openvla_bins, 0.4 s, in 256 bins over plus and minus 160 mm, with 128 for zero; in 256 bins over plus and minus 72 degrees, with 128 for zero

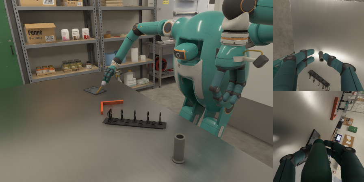R -222 -74 1431, -30 71 -64, 16 -62 -76, 26, tips 0 -23 145, 12 21 145, -12 21 145. L 240 22 538, 2 93 36, -85 20 -48, 22, tips 0 20 145, 12 -19 147, -12 -18 146. Base. Camera 1259, -2 -93 -36

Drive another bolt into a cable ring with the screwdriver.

129 127 126 116 153 105 24 128 128 128 128 128 128 128 129 128 128 128 128 128 128 128 44 128 128 128 128 128 128 128 128 128 128 128 128
